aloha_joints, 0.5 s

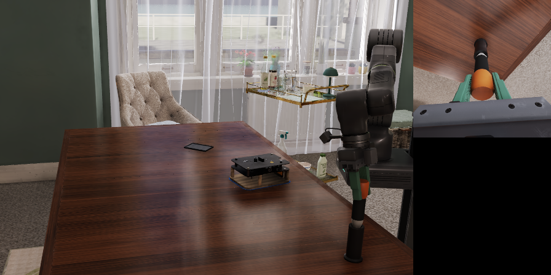R joints -75 58 42 12 76 -69, 261 676 947, -17 14 -97, -63 -78 0, 38. Torso joints 435. Base. Camera 564 1811 1403, 8 -96 -27, -100 -8 1
[-1.306, 1.006, 0.725, 0.211, 1.321, -1.203, 0.34, 0.435, 0.000, 0.000, 0.000]

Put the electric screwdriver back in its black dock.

[-1.304, 1.011, 0.730, 0.217, 1.312, -1.208, 0.50, 0.435, 0.000, 0.000, 0.000]
